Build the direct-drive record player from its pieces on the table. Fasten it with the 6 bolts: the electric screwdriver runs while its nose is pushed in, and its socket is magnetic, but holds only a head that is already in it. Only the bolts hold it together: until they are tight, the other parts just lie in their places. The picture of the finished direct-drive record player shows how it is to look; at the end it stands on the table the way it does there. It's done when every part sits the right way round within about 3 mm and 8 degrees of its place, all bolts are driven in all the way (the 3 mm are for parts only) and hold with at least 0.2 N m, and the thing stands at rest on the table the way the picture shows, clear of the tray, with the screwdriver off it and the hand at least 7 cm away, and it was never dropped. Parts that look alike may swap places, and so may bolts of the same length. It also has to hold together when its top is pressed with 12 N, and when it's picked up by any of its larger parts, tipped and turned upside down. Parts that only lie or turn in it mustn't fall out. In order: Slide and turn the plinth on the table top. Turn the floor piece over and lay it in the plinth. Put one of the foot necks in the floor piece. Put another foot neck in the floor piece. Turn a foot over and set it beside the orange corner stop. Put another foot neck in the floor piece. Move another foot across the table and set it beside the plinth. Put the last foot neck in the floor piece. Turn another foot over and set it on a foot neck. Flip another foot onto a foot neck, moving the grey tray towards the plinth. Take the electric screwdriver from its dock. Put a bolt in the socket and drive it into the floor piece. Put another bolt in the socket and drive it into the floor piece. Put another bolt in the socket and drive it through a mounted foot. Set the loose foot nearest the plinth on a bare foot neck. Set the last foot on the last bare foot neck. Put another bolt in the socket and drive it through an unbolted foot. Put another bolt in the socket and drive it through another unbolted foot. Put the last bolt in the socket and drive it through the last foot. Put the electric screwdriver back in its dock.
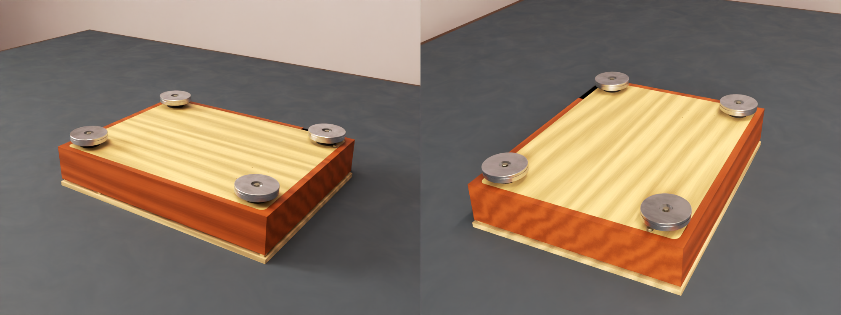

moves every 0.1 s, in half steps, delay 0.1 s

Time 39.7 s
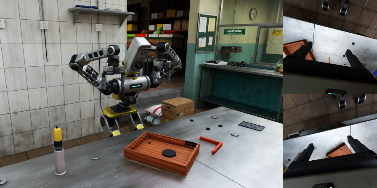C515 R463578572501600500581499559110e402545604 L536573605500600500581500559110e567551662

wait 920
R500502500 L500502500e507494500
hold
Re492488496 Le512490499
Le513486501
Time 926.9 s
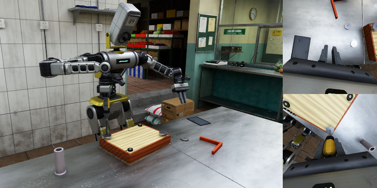C515 R459595525500600500499500400031e387544531 L576609606521587454409500459015e563576702

hold
R500502500
hold
hold
R500502500502500499500
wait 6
R502500499
R503498501
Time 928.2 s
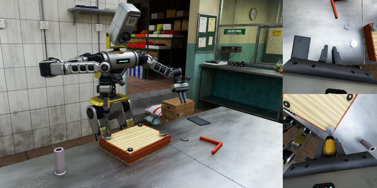C515 R459595525500600500499500400031e387544531 L576609606521587454409500459015e563576702

R502498503
R501500504
R497500502
R496500501
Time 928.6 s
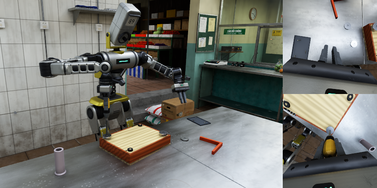C515 R459595526500600500499500400031e387544531 L576609606521587454409500459015e563576702

R499500498
R502500499
R504500502
R502500503
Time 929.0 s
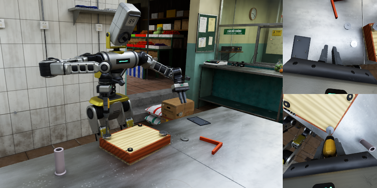C515 R459595525500600500499500400031e387544531 L576609606521587454409500459015e563576702

R499500503
hold
R499500498
hold
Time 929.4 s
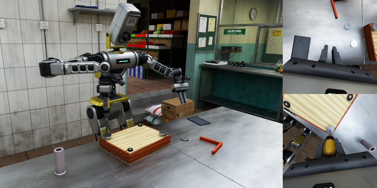C515 R459595525501600500499500400031e387544531 L576609606521587454409500459015e563576702

R502500499
R501500502
hold
hold
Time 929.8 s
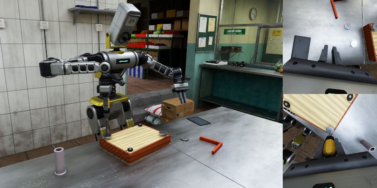C515 R459595525500600500499500400031e387544531 L576609606521587454409500459015e563576702

R500502500
hold
R500504500
hold
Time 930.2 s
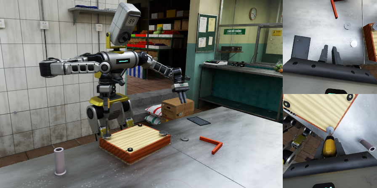C515 R459595525500600500499500400031e387544531 L576609606521587454409500459015e563576702

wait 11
R500506500
R500508500
hold
R500506500
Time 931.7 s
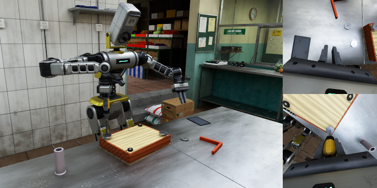C515 R459595525500600500499500400031e387544531 L576609606521587454409500459015e563576702

R501508502
hold
hold
R500506500
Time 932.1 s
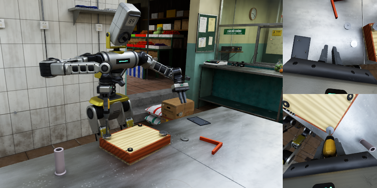C515 R459596525500600500499500400031e387545531 L576609606521587454409500459015e563576702

hold
hold
hold
hold
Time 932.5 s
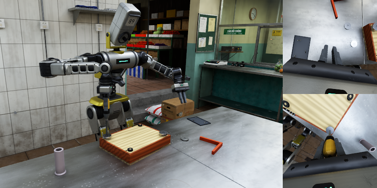C515 R459596525500600500499500400031e387545531 L576609606521587454409500459015e563576702

R500508500
hold
hold
hold
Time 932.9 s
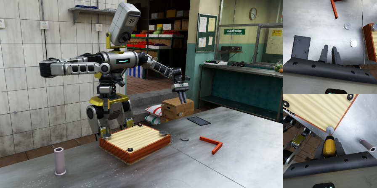C515 R459596525500600500499500400031e387545531 L576609606521587454409500459015e563576702

hold
hold
hold
hold
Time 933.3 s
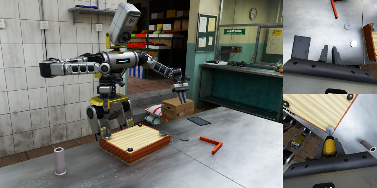C515 R459596525500600500499500400031e387545531 L576609606521587454409500459015e563576702

R500502500
R498498501
R498498501
hold
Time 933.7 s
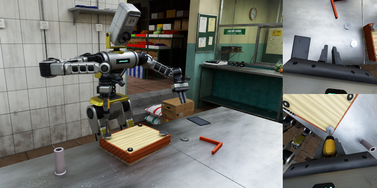C515 R459595525501600500499500400031e386544531 L576609606521587454409500459015e563576702

hold
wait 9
R501504502
R503508501
hold
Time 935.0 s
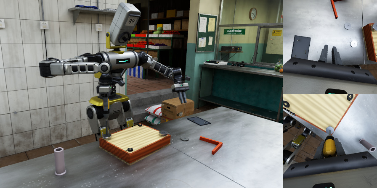C515 R459596525500600500499500400031e387545531 L576609606521587454409500459015e563576702

R500508500
R500508500
hold
hold
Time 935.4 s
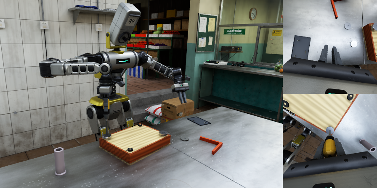C515 R459596525500600500499500400031e387545531 L576609606521587454409500459015e563576702

hold
R501506502
hold
hold
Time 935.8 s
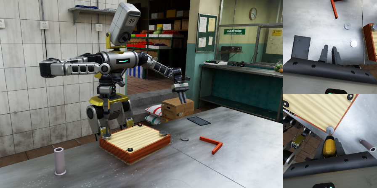C515 R459596525500600500499500400031e387545531 L576609606521587454409500459015e563576702

R499508503
hold
hold
hold
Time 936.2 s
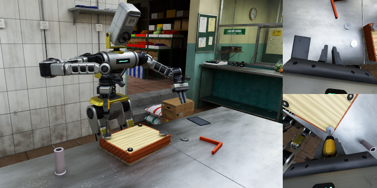C515 R459597526500600499499499400031e387545531 L576609606521587454409500459015e563576702

hold
R500508500
hold
hold
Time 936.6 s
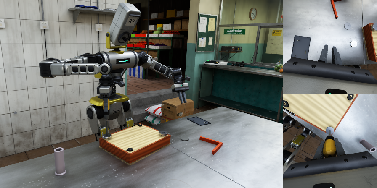C515 R459597525500600500499500400031e387545531 L576609606521587454409500459015e563576702

hold
hold
hold
hold
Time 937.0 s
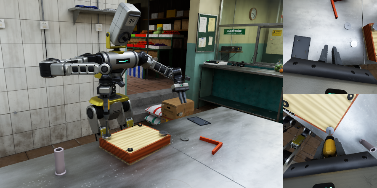C515 R459597525500600500499500400031e387545531 L576609606521587454409500459015e563576702

hold
hold
hold
hold
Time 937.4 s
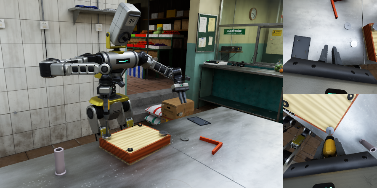C515 R459597525500600500499500400031e387545531 L576609606521587454409500459015e563576702

R500506500
hold
hold
hold
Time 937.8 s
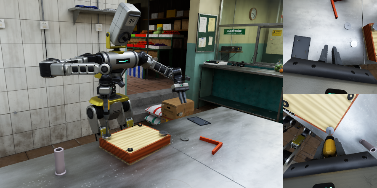C515 R459597525500600500499500400031e387545531 L576609606521587454409500459015e563576702

hold
R500508500
hold
hold
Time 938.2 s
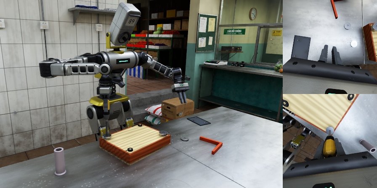C515 R459597525500600500499500400031e387545531 L576609606521587454409500459015e563576702

hold
hold
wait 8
R500502500
R500492500
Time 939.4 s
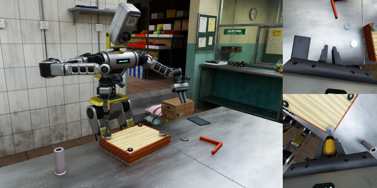C515 R459597525500600500499500400031e387545531 L576609606521587454409500459015e563576702

R500482500
R500470500
R501456502
R501458502
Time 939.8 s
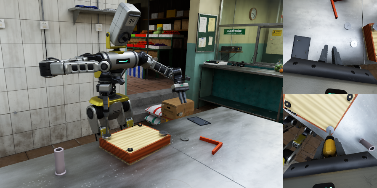C515 R459591526501600501499501400031e387544531 L576609606521587454409500459015e563576702

R500468500e502486499
R500484500 Le497504499
hold
hold
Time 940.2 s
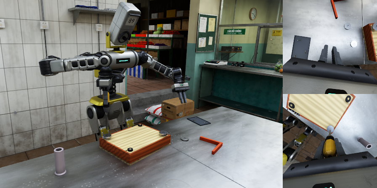C515 R459587526500600501499501400031e387543531 L575609606520587455409500459015e563576702

hold
hold
R500498500
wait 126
L500498500500500500503
L493486493
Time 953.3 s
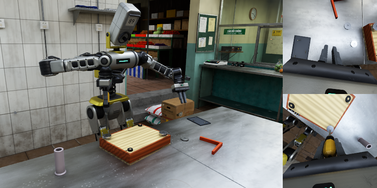C515 R459587525501600501499501400031e387543531 L576609606521587454409500459018e563576702

L482472481500498500512
L467490465500494500500
L455524451500490500513
L449546443500490500500
